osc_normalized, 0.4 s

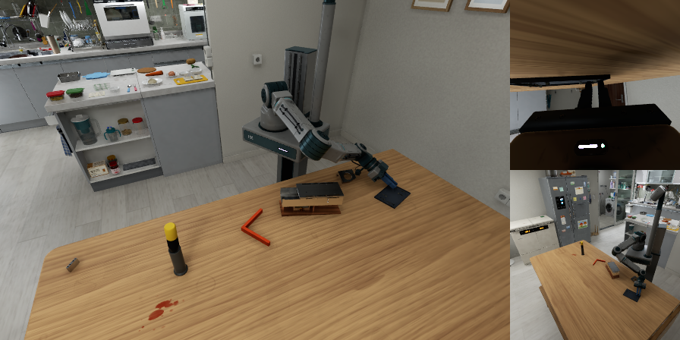R -76 592 21, -6 86 -50, -100 -7 0, 11. Base. Camera 1062 707 811, -62 -52 -59, -63 77 -2

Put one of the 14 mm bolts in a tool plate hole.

[-0.003, -0.008, -0.014, 0.002, -0.002, 0.013, 0.81, 0.000, 0.000, 0.000]
